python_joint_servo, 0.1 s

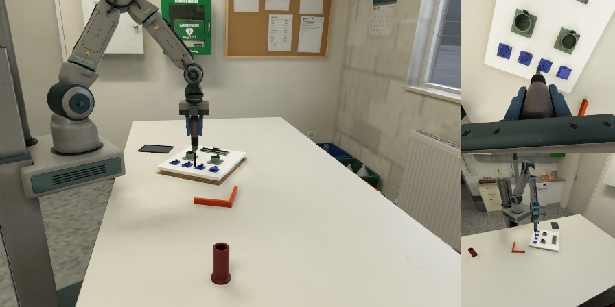R joints -10 26 -31 121 23 38 -90, 463 -112 186, 0 2 -100, 80 -60 -1, 34. Torso joints 546. Base. Camera -253 -1186 569, 60 72 -34, 77 -64 2
arm.servo_j([-0.172, 0.455, -0.538, 2.118, 0.400, 0.668, -1.575])
arm.gripper.move(0.034)
torso.move(0.546)
base.move(0.000, 0.000, 0.000)

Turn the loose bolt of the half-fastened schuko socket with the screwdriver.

arm.servo_j([-0.185, 0.455, -0.550, 2.118, 0.383, 0.663, -1.558])
arm.gripper.move(0.024)
